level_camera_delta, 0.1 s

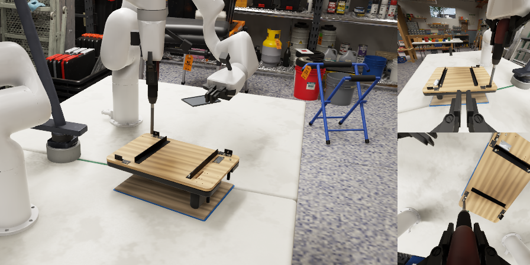R -112 326 1125, 2 100 1, 0 1 -100, 33. L 64 408 1206, -49 18 -85, -87 0 50, 8. Camera 610, 2 40 91, 100 -5 0

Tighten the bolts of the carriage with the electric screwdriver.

R500503499500500500467 L500500500500500500501
